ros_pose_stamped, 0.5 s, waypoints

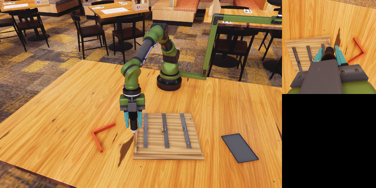R 578 -39 176, 24 9 -97, 35 -94 0, 39. Camera 1059 164 720, -75 -26 -60, -31 95 -2
pose: {position: {x: 0.5781, y: -0.0393, z: 0.1759}, orientation: {x: -0.976, y: -0.177, z: -0.125, w: 0.022}}
gripper: {position: 0.0392}

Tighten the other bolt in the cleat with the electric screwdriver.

pose: {position: {x: 0.5774, y: -0.0401, z: 0.1699}, orientation: {x: -0.976, y: -0.177, z: -0.124, w: 0.022}}
gripper: {position: 0.0292}
